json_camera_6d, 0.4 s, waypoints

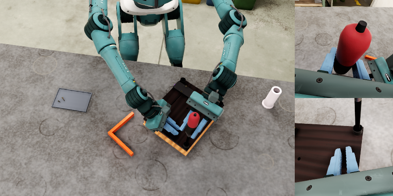R 105 119 1117, 68 58 45, -34 79 -51, 11. L 134 108 974, -55 83 6, -78 -53 33, 34. Base. Camera 1830, 0 -54 -84
{"right": {"position": [0.105, 0.119, 1.117], "rotation": [0.650, -0.196, -0.734, -0.339, 0.790, -0.511], "gripper": 0.011}, "left": {"position": [0.134, 0.108, 0.974], "rotation": [-0.309, -0.139, -0.941, -0.777, -0.534, 0.334], "gripper": 0.034}, "base": [0.000, 0.000, 0.000]}

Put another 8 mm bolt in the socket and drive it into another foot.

{"right": {"position": [0.104, 0.121, 1.123], "rotation": [0.657, -0.190, -0.730, -0.336, 0.792, -0.509], "gripper": 0.011}, "left": {"position": [0.137, 0.110, 0.974], "rotation": [-0.309, -0.139, -0.941, -0.776, -0.535, 0.334], "gripper": 0.010}, "base": [0.000, 0.000, 0.000]}
